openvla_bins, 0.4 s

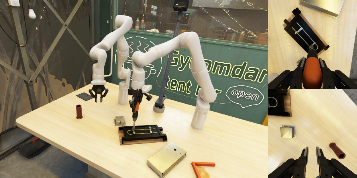R -241 70 1056, -8 91 42, -97 3 -25, 22. L 11 117 950, -7 90 42, -50 33 -80, 35. Camera 1484, 8 -91 -42

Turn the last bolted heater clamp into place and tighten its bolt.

128 128 128 128 128 128 65 128 131 130 128 128 128 76
